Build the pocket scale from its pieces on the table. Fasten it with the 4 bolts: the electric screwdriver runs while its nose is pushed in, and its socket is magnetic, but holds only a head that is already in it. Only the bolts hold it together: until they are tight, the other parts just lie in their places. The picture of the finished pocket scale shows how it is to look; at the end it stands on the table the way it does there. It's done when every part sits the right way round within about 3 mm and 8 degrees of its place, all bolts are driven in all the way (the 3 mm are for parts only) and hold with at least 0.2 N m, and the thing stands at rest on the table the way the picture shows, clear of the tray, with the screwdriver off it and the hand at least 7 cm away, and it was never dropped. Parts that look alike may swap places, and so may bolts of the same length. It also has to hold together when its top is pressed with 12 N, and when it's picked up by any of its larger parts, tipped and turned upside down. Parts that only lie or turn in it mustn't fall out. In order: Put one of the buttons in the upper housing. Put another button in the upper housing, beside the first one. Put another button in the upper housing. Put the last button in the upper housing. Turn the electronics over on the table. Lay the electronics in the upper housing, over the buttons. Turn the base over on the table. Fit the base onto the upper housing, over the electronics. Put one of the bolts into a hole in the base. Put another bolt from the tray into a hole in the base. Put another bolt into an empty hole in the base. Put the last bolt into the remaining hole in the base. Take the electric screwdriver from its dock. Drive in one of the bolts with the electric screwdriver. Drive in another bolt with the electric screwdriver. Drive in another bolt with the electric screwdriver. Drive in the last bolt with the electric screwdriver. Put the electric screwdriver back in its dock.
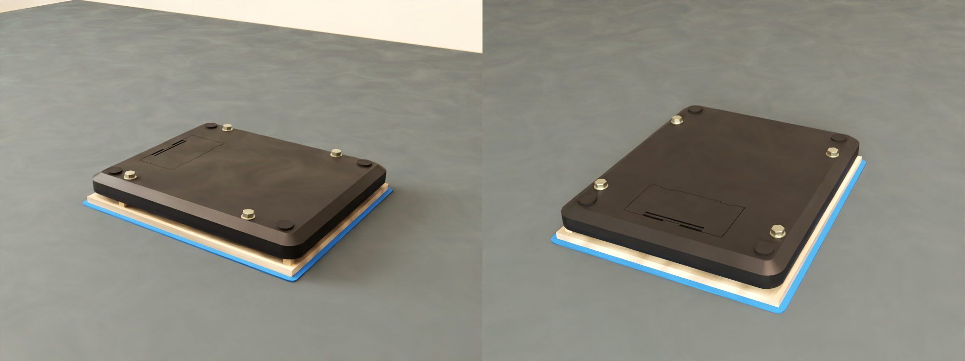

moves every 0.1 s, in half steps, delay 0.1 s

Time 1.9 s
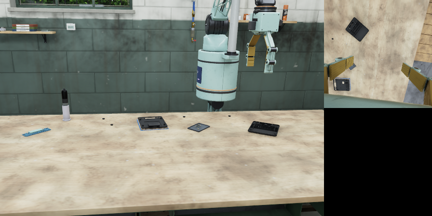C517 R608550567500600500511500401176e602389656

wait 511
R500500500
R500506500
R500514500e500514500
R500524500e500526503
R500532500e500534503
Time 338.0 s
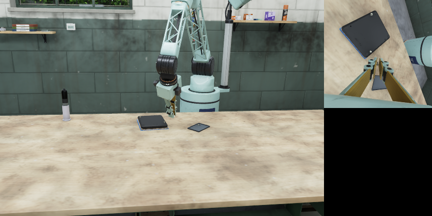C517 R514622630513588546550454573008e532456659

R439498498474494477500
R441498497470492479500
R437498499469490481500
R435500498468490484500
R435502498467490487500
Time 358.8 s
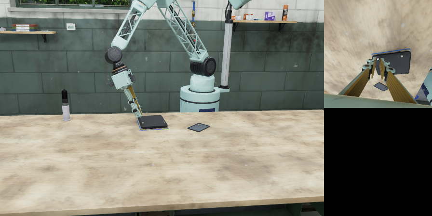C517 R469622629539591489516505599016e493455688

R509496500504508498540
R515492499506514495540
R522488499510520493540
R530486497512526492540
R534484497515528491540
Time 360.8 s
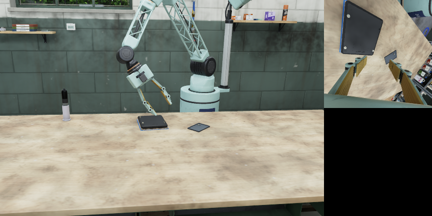C517 R501613630558581495578446530090e502450685

R535500503524524489500
R534502502524524489500
R535502503524524489500
R535504503526524490500
R536504505526522490500
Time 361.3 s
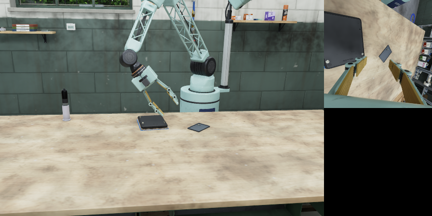C517 R511613630565576499576435497090e503452682

R536506505526520490500
R536506505526520490500
R537506504526520490500
R536508505526520490500
R534510506529520491500
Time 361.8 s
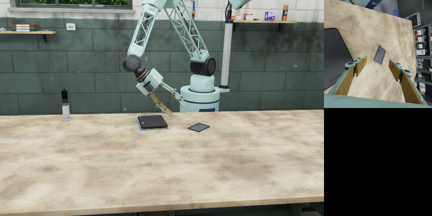C517 R521615632571570504567434465090e503455677

R534510506529520491500
R534510506527520492500
R534512506529518491500
R535512508530516493500
R532514507530516493500
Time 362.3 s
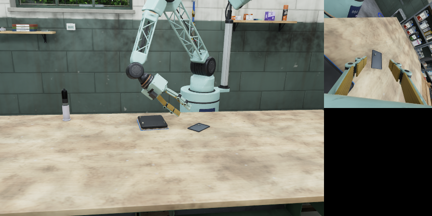C517 R531618634577563509553444436090e502461671

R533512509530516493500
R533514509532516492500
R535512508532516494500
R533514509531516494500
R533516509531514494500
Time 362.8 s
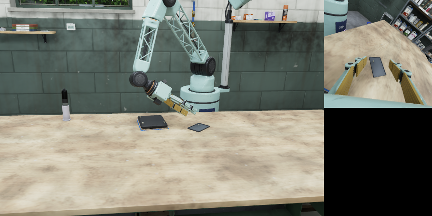C517 R540622636582555514539464415090e501467664

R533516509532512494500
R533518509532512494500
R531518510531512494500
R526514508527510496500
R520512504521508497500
